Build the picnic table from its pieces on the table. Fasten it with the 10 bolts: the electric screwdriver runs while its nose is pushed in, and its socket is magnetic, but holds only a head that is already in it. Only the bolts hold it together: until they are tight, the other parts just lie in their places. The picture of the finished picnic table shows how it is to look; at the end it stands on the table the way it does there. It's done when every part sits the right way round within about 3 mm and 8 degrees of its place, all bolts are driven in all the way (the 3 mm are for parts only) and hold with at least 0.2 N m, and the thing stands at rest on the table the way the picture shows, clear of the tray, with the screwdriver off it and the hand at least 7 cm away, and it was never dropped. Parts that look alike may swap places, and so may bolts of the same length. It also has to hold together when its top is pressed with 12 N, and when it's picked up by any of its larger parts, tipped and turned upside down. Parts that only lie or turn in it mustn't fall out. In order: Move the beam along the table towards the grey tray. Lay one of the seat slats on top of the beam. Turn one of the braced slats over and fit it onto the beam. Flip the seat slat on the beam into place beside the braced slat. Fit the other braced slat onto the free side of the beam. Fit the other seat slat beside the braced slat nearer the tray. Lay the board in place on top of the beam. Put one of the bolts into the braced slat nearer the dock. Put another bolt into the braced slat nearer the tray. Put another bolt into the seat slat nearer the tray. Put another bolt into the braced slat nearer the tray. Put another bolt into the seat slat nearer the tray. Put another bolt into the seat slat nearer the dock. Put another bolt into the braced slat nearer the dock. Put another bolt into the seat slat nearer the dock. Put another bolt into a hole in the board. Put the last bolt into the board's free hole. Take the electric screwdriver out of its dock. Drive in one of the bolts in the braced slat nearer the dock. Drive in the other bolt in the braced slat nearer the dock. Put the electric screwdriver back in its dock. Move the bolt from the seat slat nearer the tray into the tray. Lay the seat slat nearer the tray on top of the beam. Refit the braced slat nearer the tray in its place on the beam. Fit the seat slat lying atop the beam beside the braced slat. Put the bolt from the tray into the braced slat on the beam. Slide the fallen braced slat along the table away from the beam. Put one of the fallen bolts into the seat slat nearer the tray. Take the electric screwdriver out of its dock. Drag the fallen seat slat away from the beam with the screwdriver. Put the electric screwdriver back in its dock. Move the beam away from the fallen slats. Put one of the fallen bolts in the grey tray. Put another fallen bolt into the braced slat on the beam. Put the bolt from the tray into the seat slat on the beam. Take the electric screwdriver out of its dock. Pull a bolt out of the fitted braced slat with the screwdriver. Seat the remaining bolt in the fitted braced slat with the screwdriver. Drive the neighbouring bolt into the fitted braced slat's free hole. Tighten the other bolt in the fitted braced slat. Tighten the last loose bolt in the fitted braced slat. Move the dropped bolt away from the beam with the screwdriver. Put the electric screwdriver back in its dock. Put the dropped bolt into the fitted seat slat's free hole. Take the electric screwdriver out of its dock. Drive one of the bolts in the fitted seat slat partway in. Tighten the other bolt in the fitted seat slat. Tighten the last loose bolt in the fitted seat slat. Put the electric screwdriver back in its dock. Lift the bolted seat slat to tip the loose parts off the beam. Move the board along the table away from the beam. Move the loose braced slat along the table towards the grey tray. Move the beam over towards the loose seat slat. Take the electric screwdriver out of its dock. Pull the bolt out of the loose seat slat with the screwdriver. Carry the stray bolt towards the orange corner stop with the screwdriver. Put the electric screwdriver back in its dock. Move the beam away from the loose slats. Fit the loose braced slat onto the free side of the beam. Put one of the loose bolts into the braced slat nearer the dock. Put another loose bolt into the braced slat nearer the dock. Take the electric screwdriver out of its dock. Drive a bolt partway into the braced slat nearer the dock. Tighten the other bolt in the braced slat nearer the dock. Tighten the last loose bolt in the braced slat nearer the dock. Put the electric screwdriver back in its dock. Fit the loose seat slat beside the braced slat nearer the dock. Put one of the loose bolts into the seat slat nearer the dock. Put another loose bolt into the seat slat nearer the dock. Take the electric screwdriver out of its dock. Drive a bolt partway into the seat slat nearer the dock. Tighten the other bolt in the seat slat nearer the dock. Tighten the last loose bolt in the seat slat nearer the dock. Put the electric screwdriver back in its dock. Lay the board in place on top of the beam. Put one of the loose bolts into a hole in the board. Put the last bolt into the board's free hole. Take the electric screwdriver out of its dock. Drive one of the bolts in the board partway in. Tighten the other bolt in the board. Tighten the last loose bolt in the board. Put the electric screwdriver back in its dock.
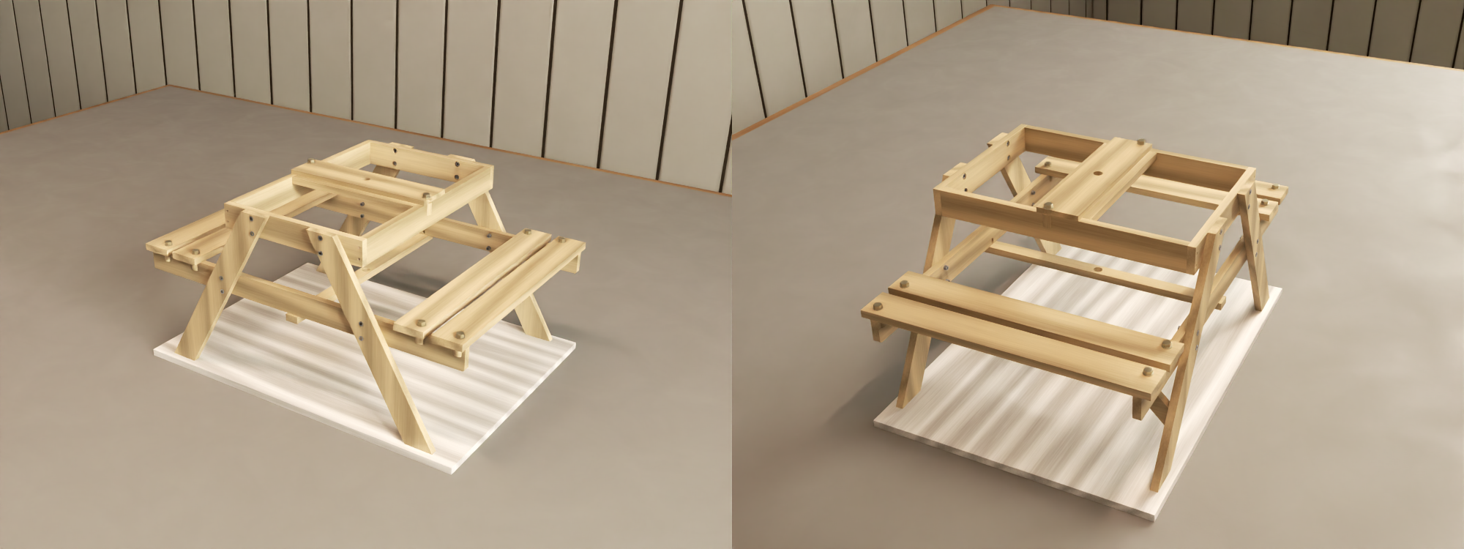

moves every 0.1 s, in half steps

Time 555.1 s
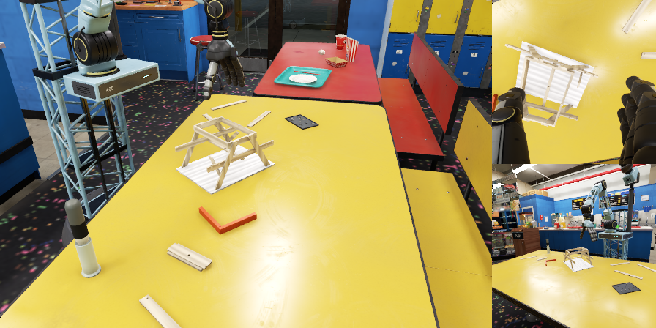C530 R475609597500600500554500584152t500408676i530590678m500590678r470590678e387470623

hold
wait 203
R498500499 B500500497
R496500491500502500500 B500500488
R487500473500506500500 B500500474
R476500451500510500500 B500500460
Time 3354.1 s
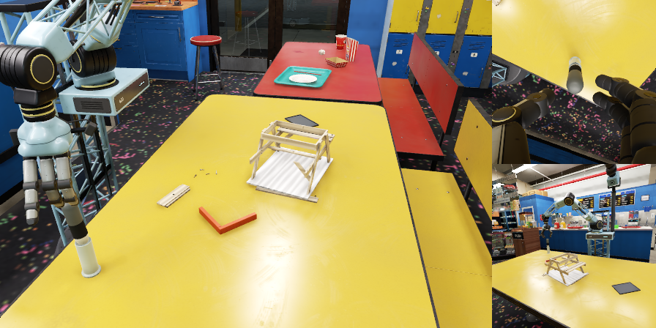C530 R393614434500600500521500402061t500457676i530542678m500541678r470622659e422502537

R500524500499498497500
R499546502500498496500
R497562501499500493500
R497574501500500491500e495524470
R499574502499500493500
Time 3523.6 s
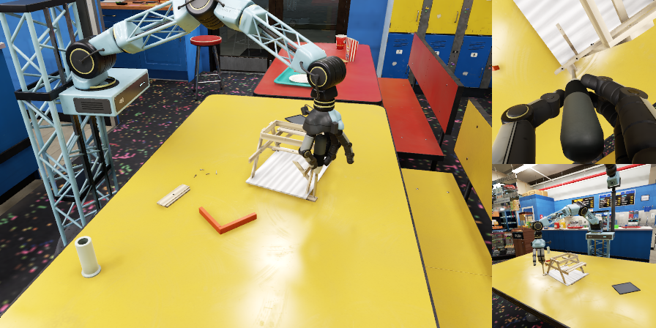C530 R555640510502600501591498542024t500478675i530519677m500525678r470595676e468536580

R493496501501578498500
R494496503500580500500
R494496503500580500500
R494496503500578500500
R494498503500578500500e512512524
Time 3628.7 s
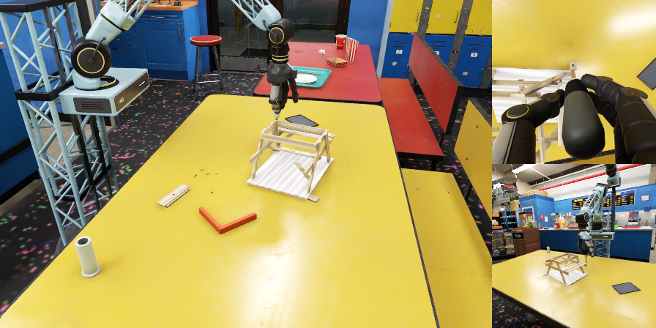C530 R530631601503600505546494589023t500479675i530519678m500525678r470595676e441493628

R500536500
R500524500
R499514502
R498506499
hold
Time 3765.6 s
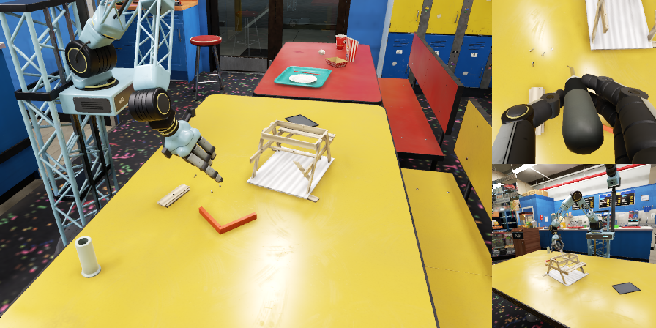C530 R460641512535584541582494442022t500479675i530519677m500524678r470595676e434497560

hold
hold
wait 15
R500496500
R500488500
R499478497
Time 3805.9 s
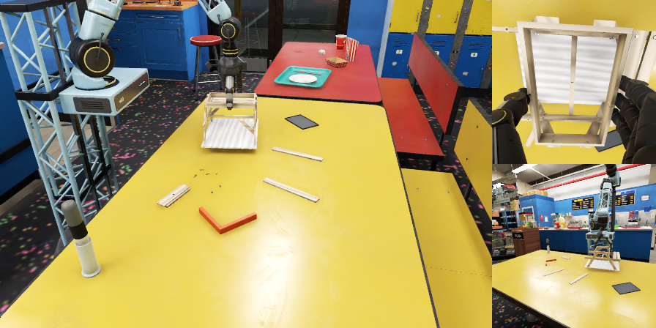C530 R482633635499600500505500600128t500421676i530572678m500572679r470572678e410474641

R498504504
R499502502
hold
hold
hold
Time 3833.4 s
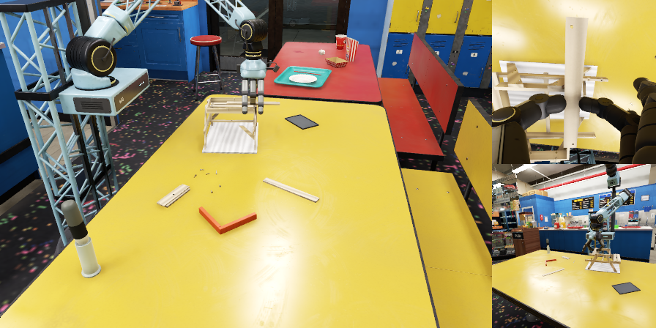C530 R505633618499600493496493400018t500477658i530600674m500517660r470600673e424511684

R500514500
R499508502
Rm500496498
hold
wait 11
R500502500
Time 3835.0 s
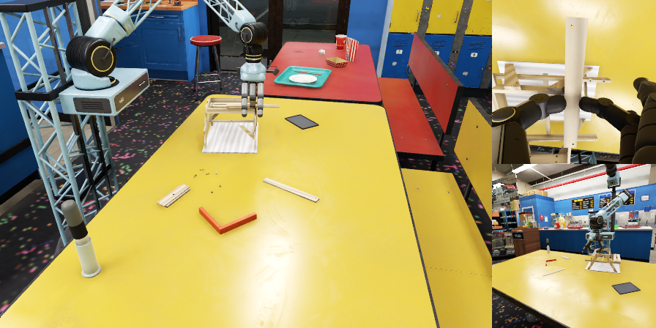C530 R505635618499600494496494400018t500477658i530600674m500517660r470600673e425511684

R498506499
R498508499500502500500
R500508500
R500508500e502510508
R500506500
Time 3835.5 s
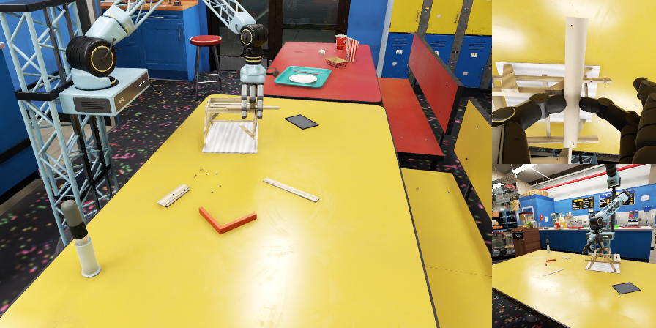C530 R505637618499600494495494400018t500477658i530600674m500517660r470600673e425513685

hold
R500502500
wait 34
Rm500496499
Rt500501500m500499500
Rt500499500m500501500
hold
Rt500498500
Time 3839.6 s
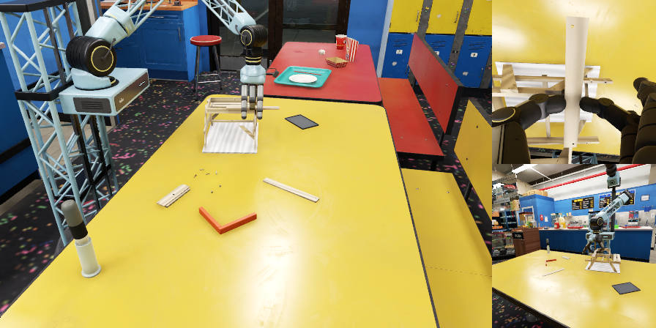C530 R505637618499600494495494400019t500476658i530600674m500518660r470600673e426513685

Rt500498500m500502500
Rt500497500m500504500
Rt500496500m500505500
Rt500498500i500509495m500505500r500509495
Ri500517490r500514492
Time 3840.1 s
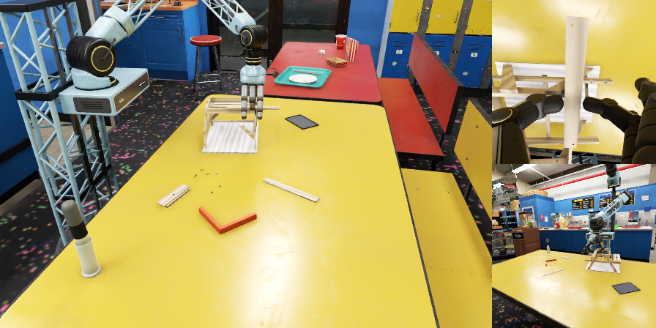C530 R505638618499600494495494400028t500473657i530604671m500524660r470604671e426513685

Ri500519488r500515491
Ri500515489r500513491
Ri500509493r500511492
R500492500i500506495r500509493
R501482498
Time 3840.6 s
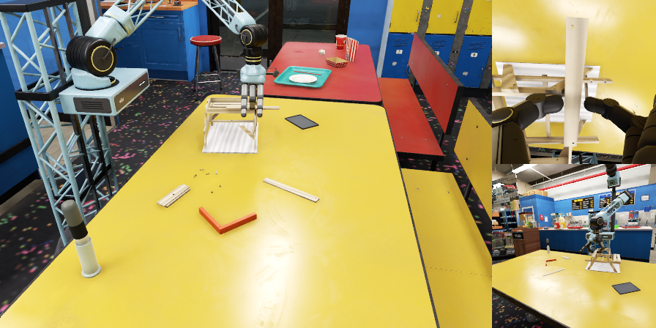C530 R505636618499600494495494400029t500473657i530624658m500525660r470624658e425513685

R501468498
R500460500
R500462500r500501499
R498474499
R498488499
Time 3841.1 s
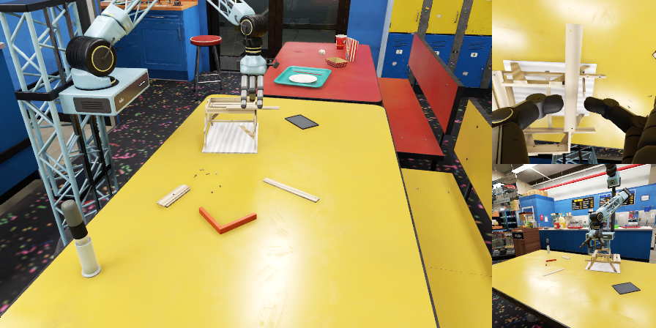C530 R505628618499600494495494400029t500473657i530624657m500525660r470623659e422508684

Rr500502498
hold
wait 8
Rt500496505i500498502m500504504r500500499
Rt500482515i500489509m500521515r500492506
Rt500458521i500477516m500545520r500480513
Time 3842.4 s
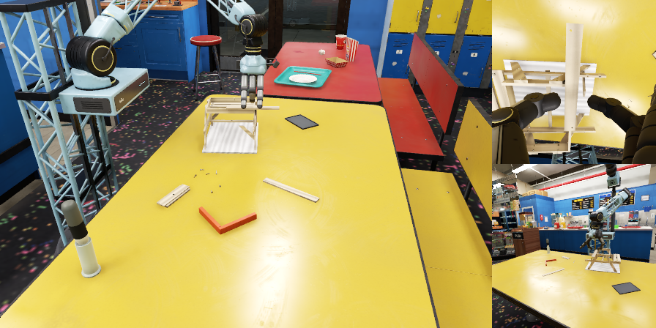C530 R505628618499600494495494400051t500463667i530618662m500537671r470615665e422508684

Rt500444514i500475516m500557513r500474515
Rt500453505i500478512m500540504r500481510
Rt500472498i500486507r500491503
Rt500487497m500509498
hold
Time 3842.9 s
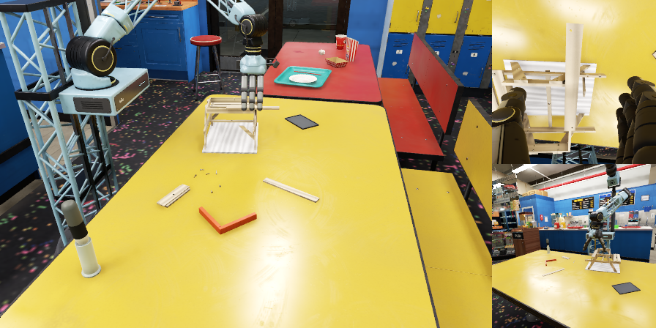C530 R505628618499600494495494400152t500408677i530592678m500588679r470589680e422508684

Rt500498499r500502498
Ri500499500
hold
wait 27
R500500500500502500500t500503500i500497500m500497500r500497500
R501498498503506504500t500506500i500494500m500494500r500494500
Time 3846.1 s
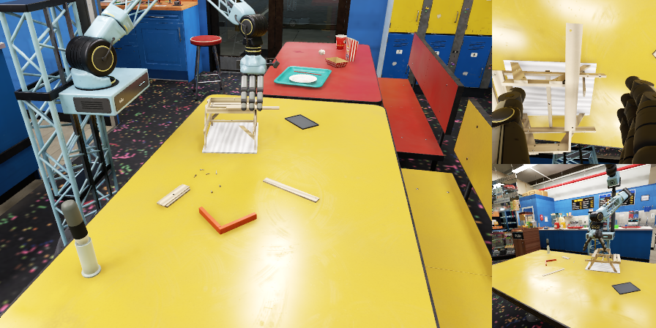C530 R505628618498600494494494400152t500409676i530588678m500588679r470588679e422508684

R502498496506510510500t500509500i500491500m500491500r500491500
R506500494510516515500t500510499i500490499m500490499r500490499
R506500492513522518500t500510499i500490499m500490499r500490499e551524473
R507498490515526522500t500508499i500490499m500490499r500490499
R507500490518528526500t500507500i500490500m500490500r500490500
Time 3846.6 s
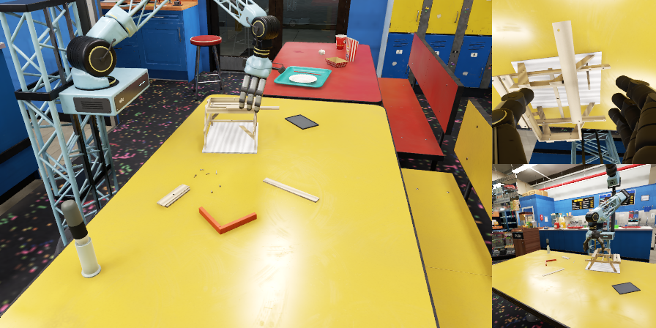C530 R505628617484599504478501402128t500422676i530574678m500573678r470574678e432513678

R508500489520530526500t500506500i500489500m500490500r500489500
R507500488520530526500t500507500i500489500m500489500r500489500
R505500491521530525500t500508500i500488500m500489500r500489500
R506500489523530524500t500509500i500489500m500488500r500489500
R506500489523530524500t500509500i500488500m500488500r500488500e556530437
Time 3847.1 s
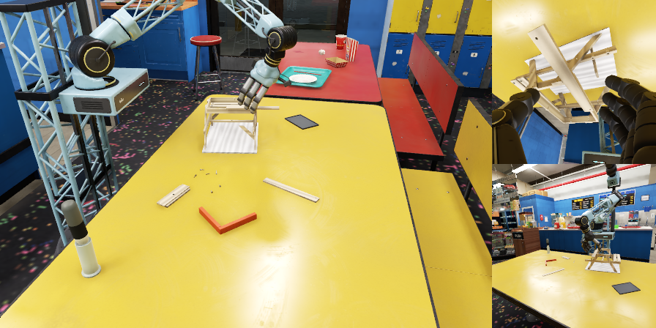C530 R507627615465588531448510415099t500433676i530555678m500555678r470556678e448518663

R506500489523528524500t500509500i500489500m500488500r500488500
R506502489523528524500t500510500i500488500m500488500r500488500
R505502487525528525500t500510500i500488500m500489500r500488500e542506409
R504502488526528523500t500510500i500488500m500489500r500488500e534488389
R503498490526528523500t500510500i500488500m500488500r500488500e527482385
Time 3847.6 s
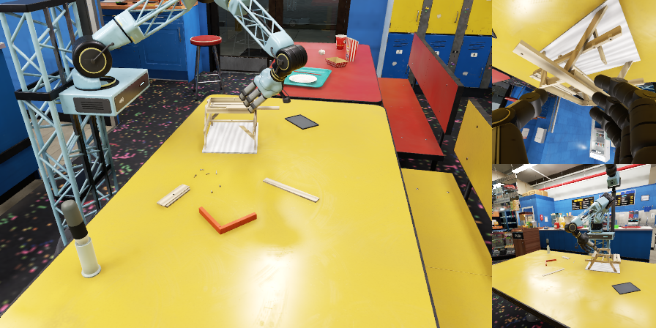C530 R508627613458570558426512434069t500446676i530538678m500538678r470538678e460522642

R503500490527528521500t500511500i500488500m500488500r500488500e523486385
R503502490527528521500t500511500i500488500m500488500r500488500e518492385
R503500490528528520500t500512500i500490500m500490500r500490500e513496387
R503500490529526518500t500512500i500496500m500495500r500495500e509500387
R501502489529526518500t500512500i500497500m500496500r500497500e507504386
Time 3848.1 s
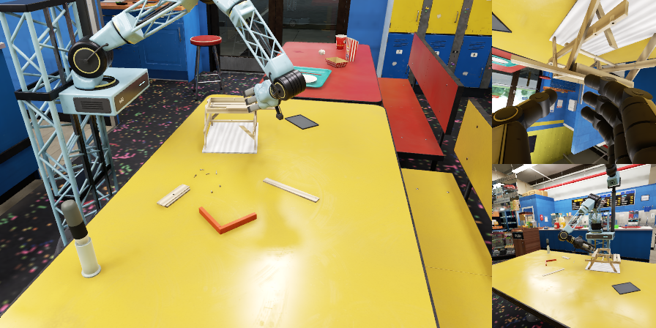C530 R509627612463547580412510454041t500461676i530524678m500524678r470524678e464521612

R501502489531526519500t500512500m500498500e502510386
R502502492532526517500t500505500i500500501m500499500r500499500e500516386
R502504492533524515500t500506498i500496499m500496499r500496499e495522386
R502504492535524514500t500513496i500492498m500492498r500492498e493526385
R500504491536524513500t500520493i500488497m500489497r500489497e489532385
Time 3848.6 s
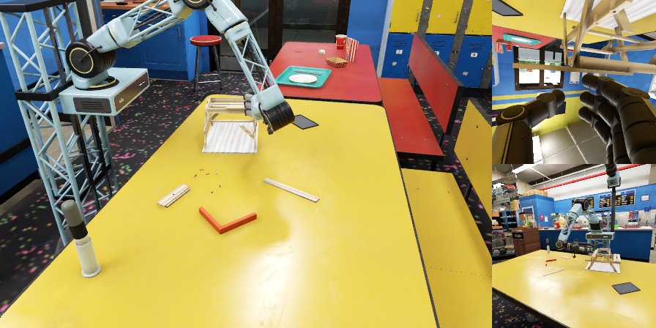C530 R510627610480512597402504479019t500476674i530519677m500518677r470518677e464525582

R501504494537522511500t500516494i500492497m500492497r500492497e484538385
R501504494538522509500t500496503i500506502m500506502r500506502e481546388
R501504494537522506500e478554388
R501504494536520505500e474558395
R501504494532516504500e477560408
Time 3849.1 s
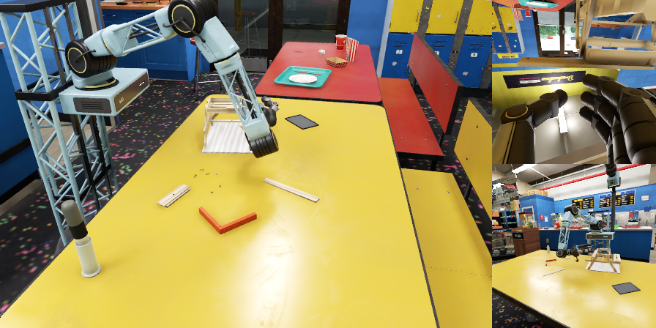C530 R511627608496481598400501497020t500478675i530521678m500521678r470521678e459538553

R502502496526514503500i500501500e480554428
R501502498520510501500m500501500r500501500e483540450
R498502499512506499500
R500500500
hold
hold
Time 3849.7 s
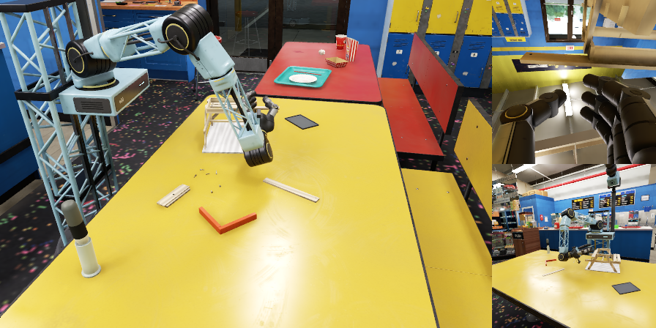C530 R511627607504466594400500504023t500476676i530522678m500522678r470522678e456547542

hold
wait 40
Re495502493
R500492500500502496500
R498480499499504488500e484490480
R500460500496508473500e468476467
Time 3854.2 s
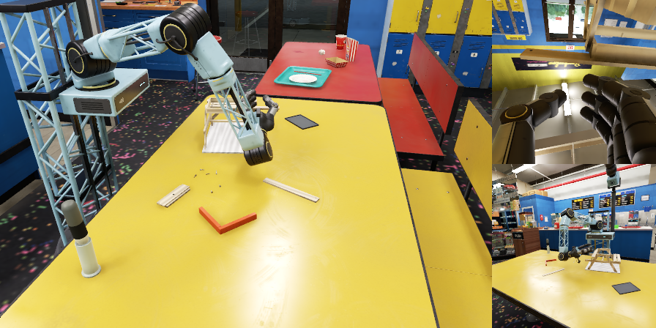C530 R511625607504466594400504506023t500476676i530522678m500522678r470522678e454546539

R501440498496512461500
R501428498495516450500
R500422500493518442500
R501432498493520437500
R500446496495518438500
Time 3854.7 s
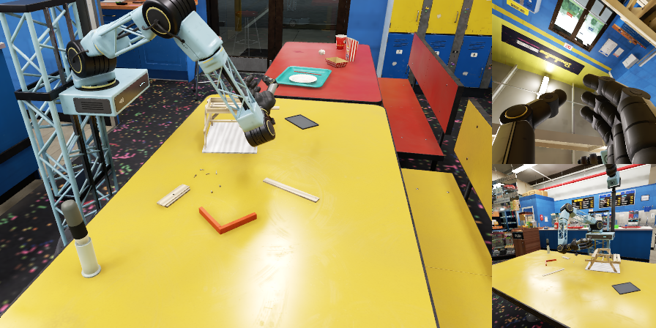C530 R511607607503469595416551519023t500476676i530522678m500522678r470522678e444533535

R501460498495518438500
R501472498495518438500
R499478497496516436500
R500484496495516438500
R500486496495516438500
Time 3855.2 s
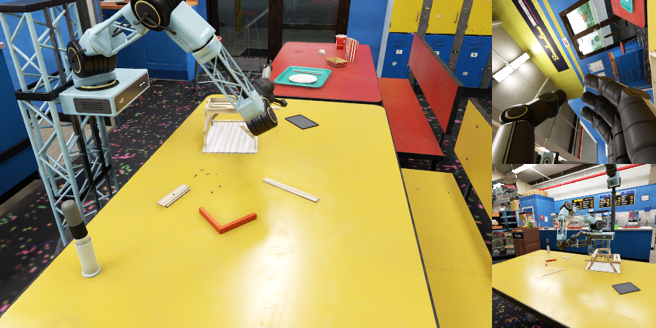C530 R511599606501473596462589525023t500476676i530522678m500522678r470522678e438528531

R499488497496516439500
R502492496496514439500
R500494496495514438500
R500494496495514438500
R500496496496514436500
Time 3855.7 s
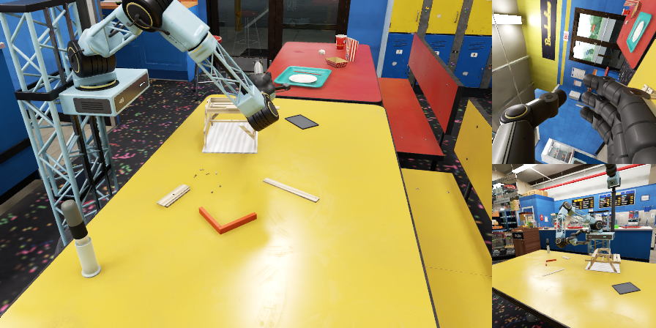C530 R511597606500477597522595522023t500476676i530522678m500522678r470522678e434528527

R500500496496514436500
R499502497495512438500
R498502499495512438500
R501504498496512436500
R499506497496512436500
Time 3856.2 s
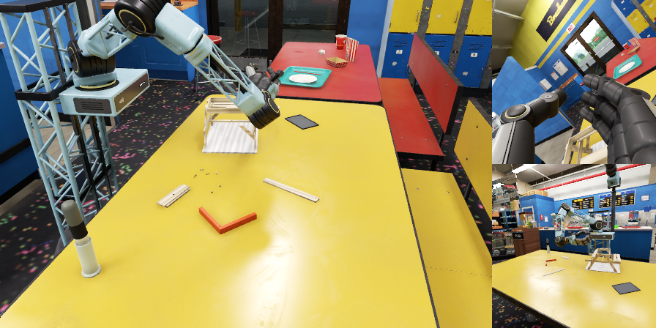C530 R511597605500481598570570514023t500476676i530522678m500522678r470522678e430530522

R499510497496512436500
R499510497496510436500
R499512497494510435500
R499512497494510435500
R499514497494510435500e488518480
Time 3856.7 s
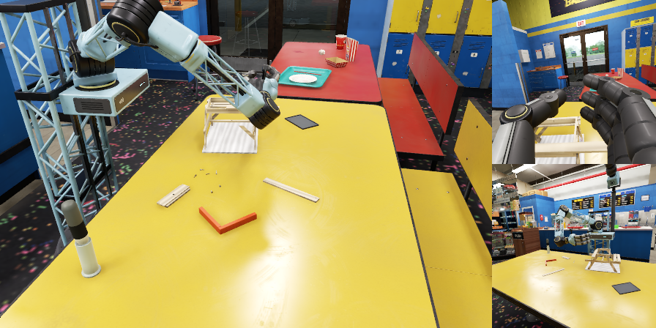C530 R511600604499486599598517503023t500476676i530522678m500522678r470522678e426535515

R500518496494508435500
R499520497494508435500
R499522497496508436500
R500524496496508436500
R501528498494508435500
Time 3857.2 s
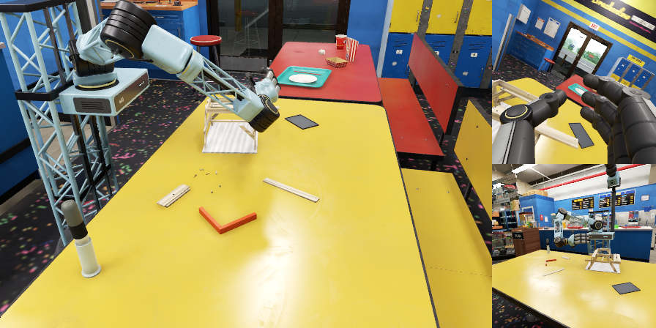C530 R511606603500491600588452495023t500476676i530522678m500522678r470522678e422543509

R501530498493506437500
R499540497493506437500
R499550497493506437500e489550478
R499566497493506437500
R501578498493504437500
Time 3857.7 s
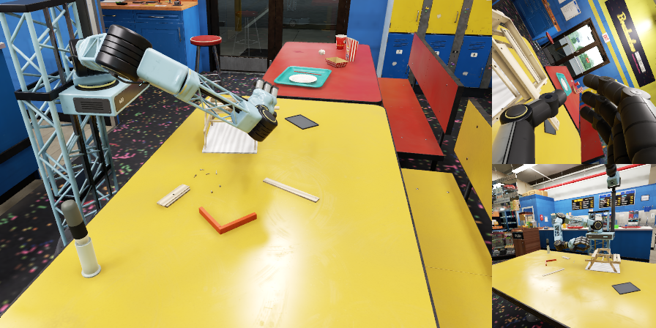C530 R511619603502496600544410496023t500476676i530522678m500522678r470523678e419557502

R502580501493504442500
R501574507493504446500
R499556515494504460500
R501538519495502475500
R501520519498502487500
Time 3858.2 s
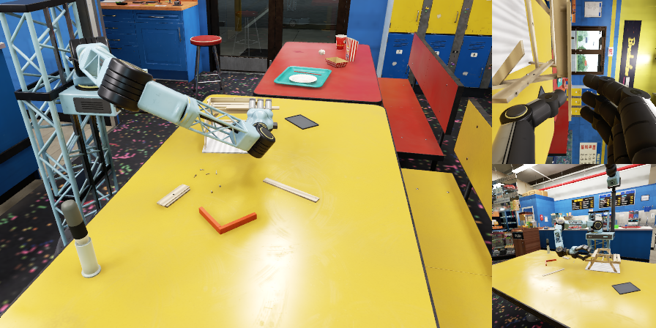C530 R511637605504499600503400499023t500476676i530522678m500522678r470523678e418576499

R500508516
R501500507498500499500
hold
R499500502
hold
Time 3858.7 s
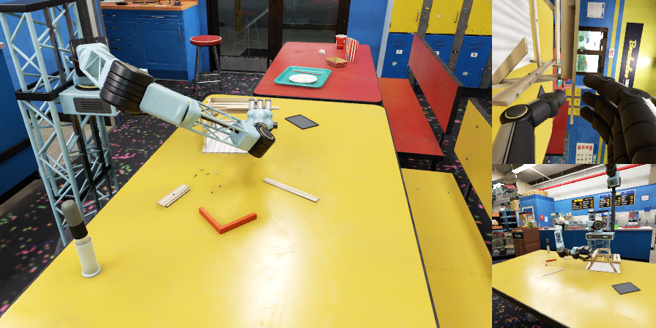C530 R511638608504500600500400500023t500476676i530522678m500522678r470523678e418577499

hold
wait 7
R500500504
R498500512
R499500522500502500500
R502500530
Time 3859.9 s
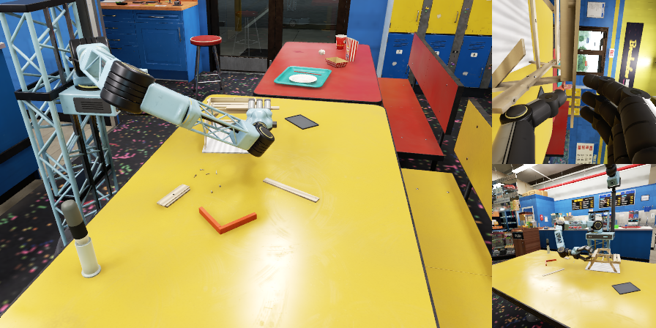C530 R511638610505500600501400500023t500476676i530522678m500522678r470523678e419577500

R502500530
R499500522e511498506
R499500511
hold
hold
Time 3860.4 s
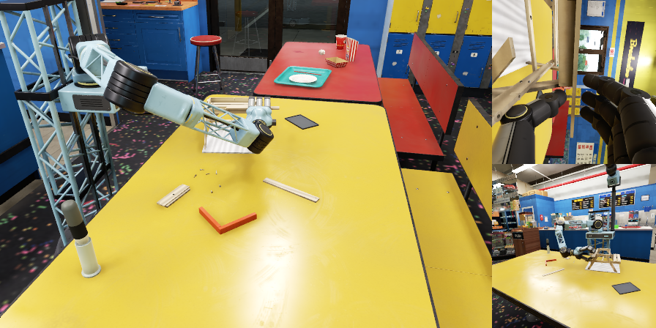C530 R511638615505500600501400500023t500476676i530522678m500522678r470523678e420577501

R500498500t500502500i500498500m500498500r500498500
Rt500505500i500495500m500495500r500495500
Ri500495500m500495500r500495500
Rt500505500i500495500m500495500r500495500
Rt500505500i500495500m500495500r500495500
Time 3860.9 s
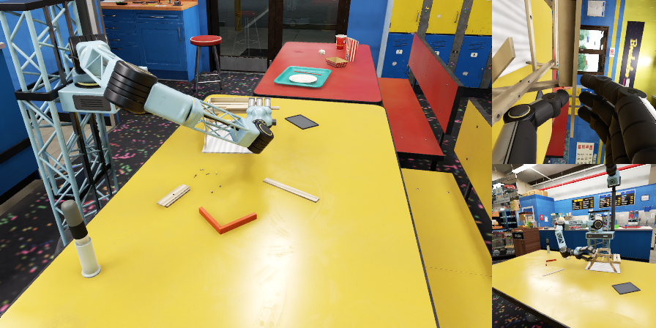C530 R511638615505500600501400500014t500480676i530518678m500518678r470518678e420577501

Rt500505500i500495500m500495500r500495500
Rt500505500i500495500m500495500r500495500
Rt500505500i500495500m500494500r500495500
Rt500505500i500495500m500494500r500495500
Rt500500499i500499500m500499500r500498500
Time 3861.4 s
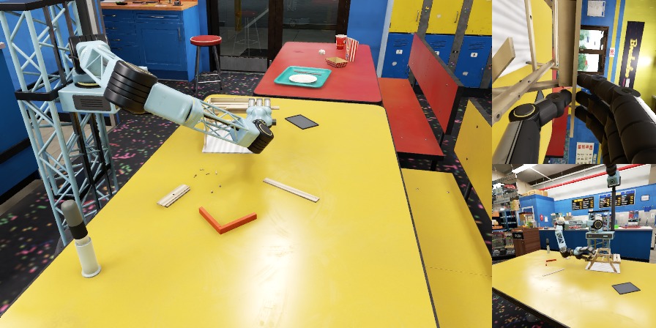C530 R511638615505500600501400500003t500485676i530512679m500511679r470512679e420577501

Rt500503498i500498499m500498499r500499499
Rt500505497m500498498r500499498
Rt500506498i500497499r500498499
Ri500497499
hold
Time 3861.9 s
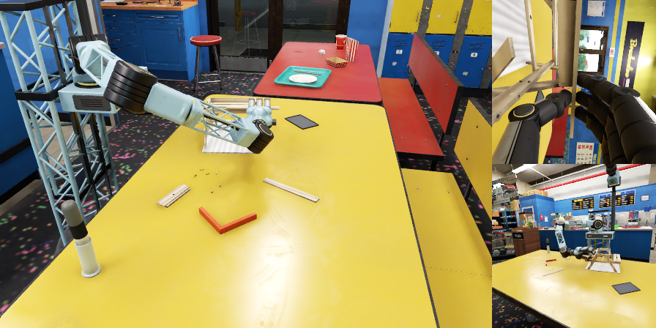C530 R511638615505500600501400500002t500486676i530511679m500511678r470511678e420577501

Rm500497499
hold
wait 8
R500498500
R499494497
R498488487
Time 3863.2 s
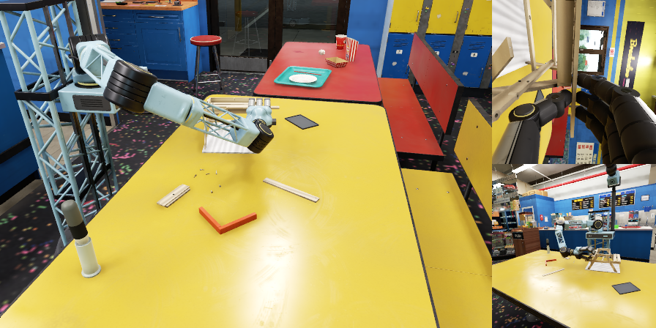C530 R511637615505500600501400500002t500486676i530511679m500511678r470512678e420577500

R497482476
R488478464
R475480457502498501500
R458490459503498499500
R445506466503498499500t500504499
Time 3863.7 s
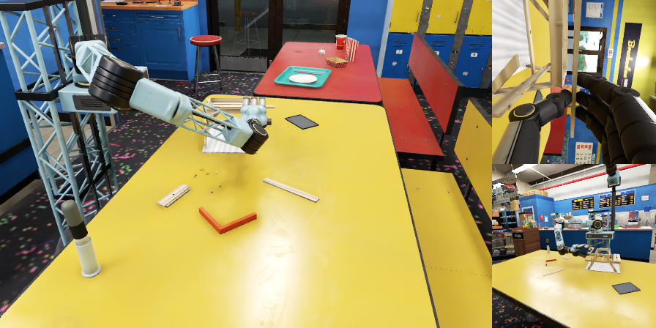C530 R506633606505499600500400499002t500486676i530511679m500511678r470512678e413572496

R435522472504498500500
R435538477
R442548481504500500500
R454552484e473532488
R469548495503500499500
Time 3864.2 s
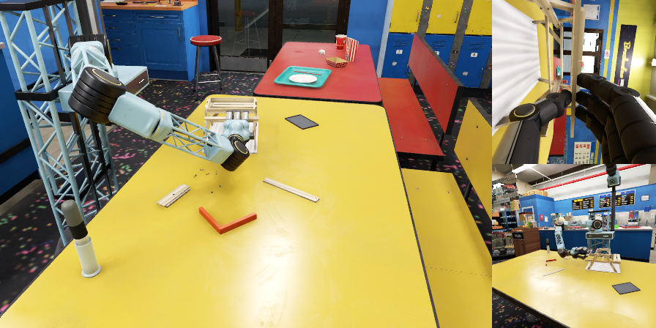C530 R489644599505496600500400496002t500486676i530511679m500511678r470512678e401579491

R481538506
R490528515500500500500
R497518519
R500510518
R499504511
